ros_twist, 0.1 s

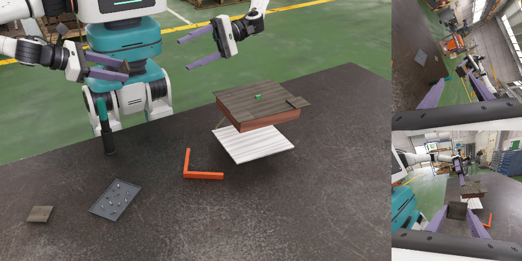R 393 -120 328, 0 91 -42, 96 -11 -25, 58. L 429 83 354, -2 -97 -22, -22 -22 95, 76. Base. Camera 1344 -359 802, -71 37 -59, 46 89 0

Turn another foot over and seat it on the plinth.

right_twist: {linear: {x: -0.004, y: 0.215, z: 0.093}, angular: {x: 0.94, y: -0.50, z: 0.16}}
right_gripper: {position: 0.049}
left_twist: {linear: {x: -0.083, y: -0.132, z: 0.044}, angular: {x: -0.47, y: 0.60, z: 0.06}}
left_gripper: {position: 0.076}
cmd_vel: {linear: {x: 0.000, y: 0.000}, angular: {z: 0.00}}
